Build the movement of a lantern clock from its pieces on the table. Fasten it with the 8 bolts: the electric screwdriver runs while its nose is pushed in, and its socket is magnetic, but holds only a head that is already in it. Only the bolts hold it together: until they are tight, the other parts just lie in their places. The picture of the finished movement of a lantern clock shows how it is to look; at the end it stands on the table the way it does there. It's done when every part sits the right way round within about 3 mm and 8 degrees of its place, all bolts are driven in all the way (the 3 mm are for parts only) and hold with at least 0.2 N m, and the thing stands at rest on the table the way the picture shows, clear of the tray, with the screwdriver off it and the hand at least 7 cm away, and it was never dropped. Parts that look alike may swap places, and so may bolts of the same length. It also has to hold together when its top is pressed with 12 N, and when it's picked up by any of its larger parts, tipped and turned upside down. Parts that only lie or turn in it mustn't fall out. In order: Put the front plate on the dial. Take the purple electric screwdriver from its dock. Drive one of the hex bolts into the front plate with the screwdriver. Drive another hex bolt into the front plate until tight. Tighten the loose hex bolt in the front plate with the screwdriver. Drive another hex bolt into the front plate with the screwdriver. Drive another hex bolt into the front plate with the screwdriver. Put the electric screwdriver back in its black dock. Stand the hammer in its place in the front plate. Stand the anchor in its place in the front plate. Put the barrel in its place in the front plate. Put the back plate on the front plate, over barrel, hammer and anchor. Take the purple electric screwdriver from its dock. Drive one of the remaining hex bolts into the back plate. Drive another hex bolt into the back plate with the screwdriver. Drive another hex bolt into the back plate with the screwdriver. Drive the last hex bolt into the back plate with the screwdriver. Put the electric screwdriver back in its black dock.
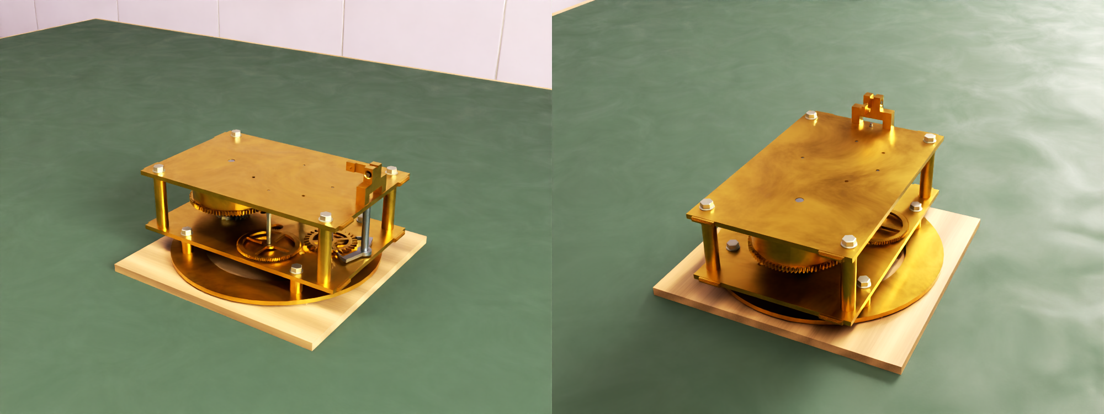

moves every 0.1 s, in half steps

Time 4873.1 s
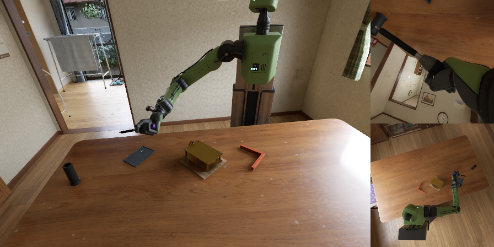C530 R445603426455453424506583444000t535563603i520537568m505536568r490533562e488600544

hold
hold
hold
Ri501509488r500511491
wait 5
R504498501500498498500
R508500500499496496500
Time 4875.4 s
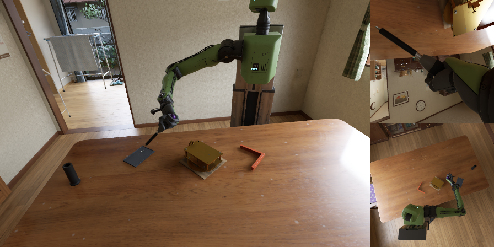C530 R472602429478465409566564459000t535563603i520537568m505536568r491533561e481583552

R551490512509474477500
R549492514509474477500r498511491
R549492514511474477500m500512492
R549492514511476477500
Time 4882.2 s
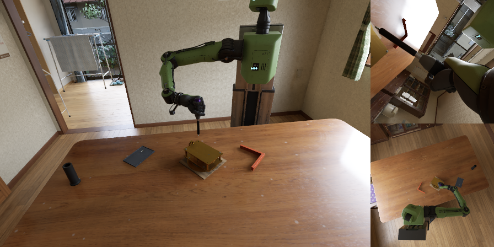C530 R513602447530503405595502530000t535563603i520537568m505536568r491533562e475565551

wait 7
Rr499511491
hold
hold
hold
Ri501509489
Rr498511492
hold
hold
hold
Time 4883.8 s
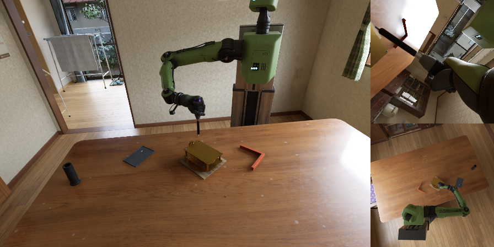C530 R513602447530503405595502530000t535564603i520537568m505536568r490533562e475565551

hold
Rr499511491
hold
hold
Rm501511491
hold
hold
Ri501509488m500511491
hold
hold
Rr500511491
hold
hold
hold
Rm499511491r499511491
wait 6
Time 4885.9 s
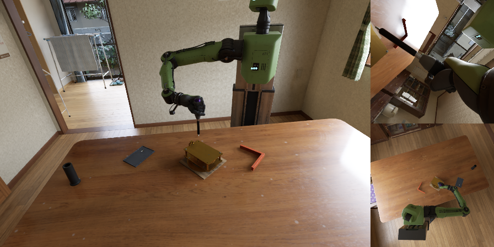C530 R513602447530503405595502530000t535564603i520537568m505536568r491533562e475565551

Rr498511491
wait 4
Rm500511491
hold
hold
Rr499511492
R500500498502502501500
R500502494502504501500
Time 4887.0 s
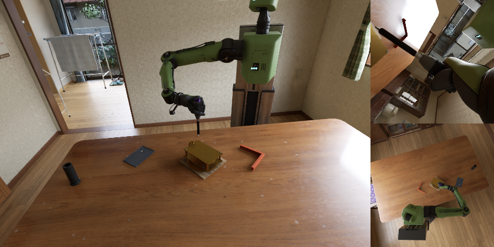C530 R513602447529503404595503530000t535563603i520537568m505536568r490533562e475565551

R500508492502508501500r500511491
R498514490500512502500
R494522493500514502500
R495528497502516501500
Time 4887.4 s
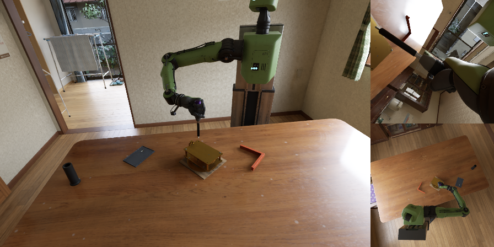C530 R512605445522504402597504522000t535564603i520537568m505536568r491533562e476568552

R496526499502514501500
R498518500502510501500
R500508500
hold
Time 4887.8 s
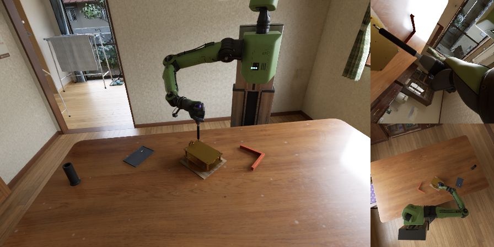C530 R511609445515504401599504515000t535564603i520537568m505536568r491533562e478571554

Rr499511491
Rm501511491
hold
hold
hold
Rm500511491
Rr498511492
hold
Rm499511491
hold
hold
hold
hold
Rr499511491
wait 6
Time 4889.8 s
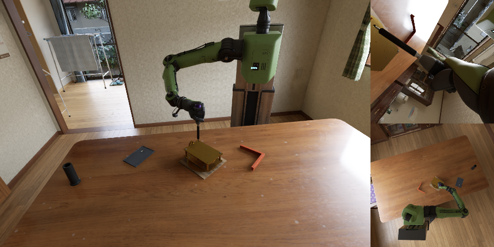C530 R511609445515505401599504515000t535564603i520537568m505536568r491533562e477571554

Rr500511491
hold
hold
hold
Rm500511491
hold
Rr499511491
hold
hold
hold
Ri502508488
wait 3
Rr498511491
hold
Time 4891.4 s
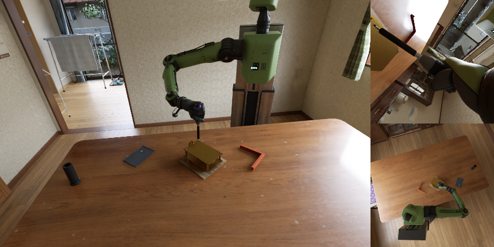C530 R511609445515505401599504515000t535563603i520537568m505536568r490533562e477571554

hold
Ri501509488
hold
hold
hold
Rr499511492
Rm501511491
hold
hold
hold
Ri501509488m500511491
hold
hold
Rm499511491
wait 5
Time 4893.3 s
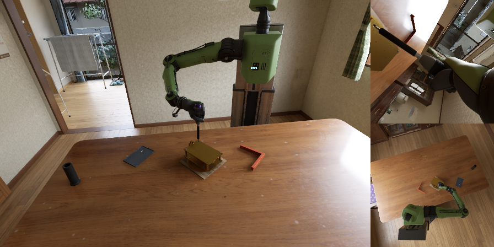C530 R511609445515505401599504515000t535563603i520537568m505536568r491533562e477571554

Rr500511491
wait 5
Rr499511491
hold
Rm500511491
Ri500509488
hold
Rr498511492
hold
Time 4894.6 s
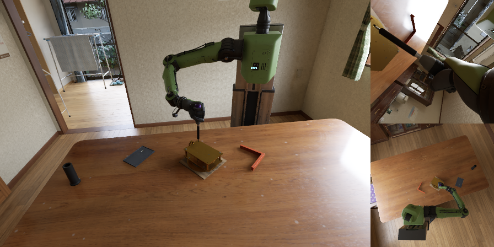C530 R511609445515505401599504515000t535564603i519537568m505536568r491533562e477571554

hold
Ri501509488
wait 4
Ri502508488
Rr500511491
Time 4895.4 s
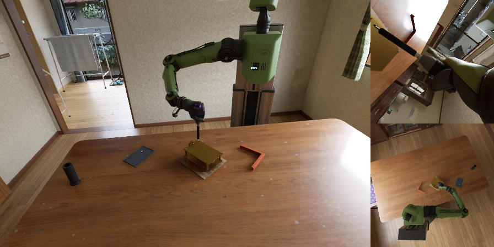C530 R511609445515505401599504515000t535563603i520537568m505536568r490533562e477571554

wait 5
R502500500
hold
hold
hold
Ri501509488m501511491r498511491
hold
hold
hold
Rm500511491
hold
hold
Rm499511491
hold
Ri500509488
Rr499511491
hold
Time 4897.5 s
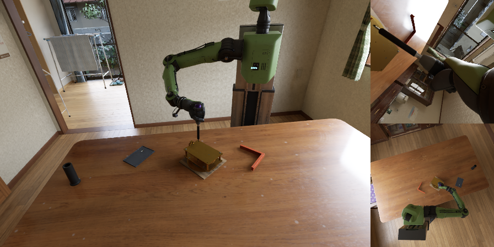C530 R511609445515505401599504515000t535564603i519537568m505536568r490533562e478571554

hold
hold
Ri501509488
hold
Rr500511492
hold
hold
Ri502508488
hold
hold
Rm500511491r499511491
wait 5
Ri501509488
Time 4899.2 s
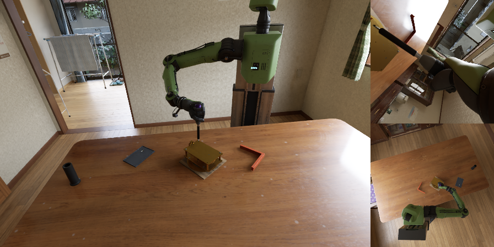C530 R511609445515505401599504515000t535563603i520537568m505536568r491533562e478571554

hold
hold
Rr498511492
hold
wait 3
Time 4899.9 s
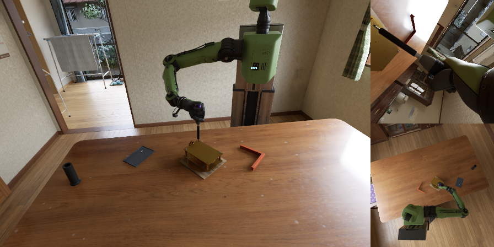C530 R511609445515505401599504515000t535563603i520537568m505536568r490533562e478571554

hold
Rr499511491
hold
Ri501509488
Rm501511491
hold
hold
Rm500511491
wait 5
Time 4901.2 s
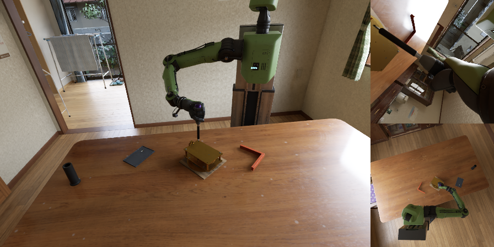C530 R511609445515505401599504515000t535564603i520537568m506536568r491533562e478571554

Rm499511491
hold
hold
hold
hold
Rr500511491
hold
hold
Rm500511491
hold
hold
Rr499511492
hold
hold
hold
Rr498511491
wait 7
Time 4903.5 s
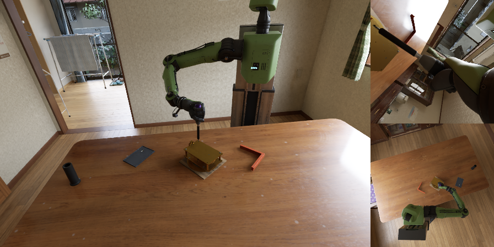C530 R511609445515505401599504515000t535564603i520537568m505536568r490533562e478571554

hold
Rr499511491
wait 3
Rm501511491
hold
hold
Rm500511491r500511491
R504500499
hold
hold
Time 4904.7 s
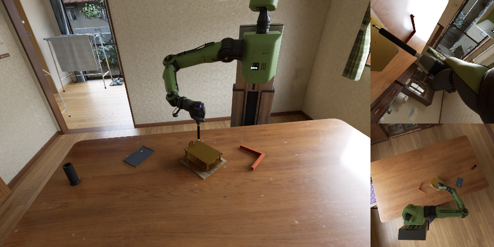C530 R512609445514505401599504515000t535564603i520537568m506536568r491533562e478571554

Rr499511492
hold
Rm499511491
hold
hold
Rr498511491
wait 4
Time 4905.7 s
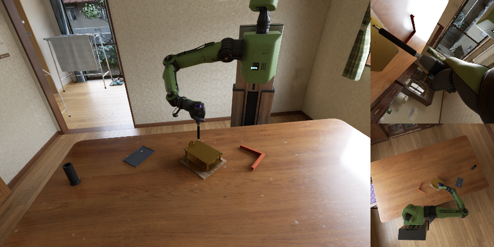C530 R512609445514505401599504515000t535564603i520537568m505536568r490533562e478571554

hold
Rm500511491
hold
hold
hold
hold
hold
Rr499511492
hold
hold
hold
Rr500511491
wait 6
Rr499511491
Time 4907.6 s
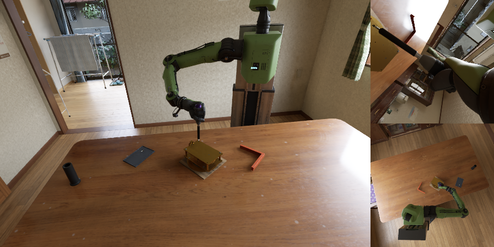C530 R512609445514505401599504515000t535564603i520537568m505536568r491533562e478571554

hold
hold
hold
Rm501511491r498511492
hold
hold
Rm500511491
hold
hold
Rr499511491
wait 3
Rm499511491
Ri501508487
hold
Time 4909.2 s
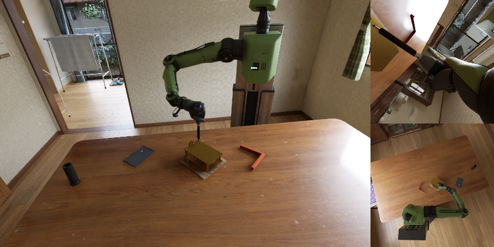C530 R512609445514505401599504515000t535563603i520537568m505536568r491533562e478571554

hold
hold
hold
Rm500511491
Ri501509488
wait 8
Rr500511491
hold
hold
hold
hold
Rr499511492
hold
Rm501511491
hold
hold
Rm500511491
hold
Rr498511492
hold
hold
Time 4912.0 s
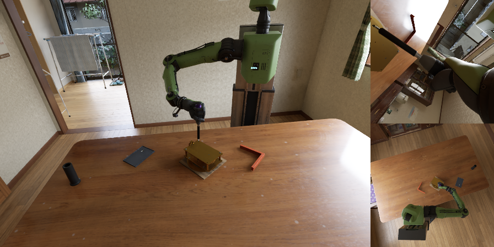C530 R512609445514505401599504515000t535563603i520537568m505536568r490533562e478571554

hold
Rm499511491
Rr499511491
hold
hold
hold
Rm500511491
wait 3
R501504498
R501510498
